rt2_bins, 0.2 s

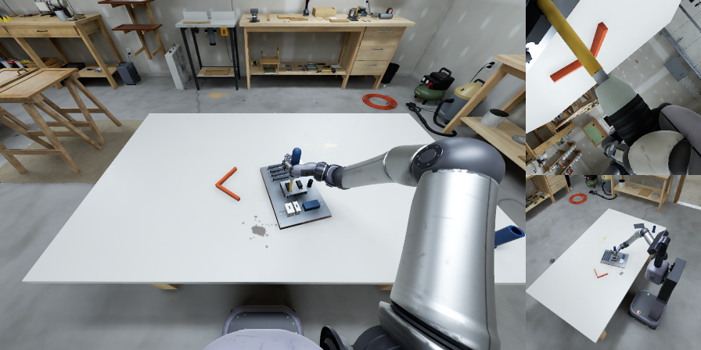R 603 -100 936, 93 37 -9, -38 91 -15, 0, tips 14 54 99, 18 60 105, 4 33 102, -10 44 100. Base. Head 0 50. Camera 127 -1 1406, 65 0 -76, 0 -100 0

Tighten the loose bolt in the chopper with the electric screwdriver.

0 128 128 128 128 128 128 255 128 128 128 128 128 128 128 128 128 128 128 128 128 128 128 128 128
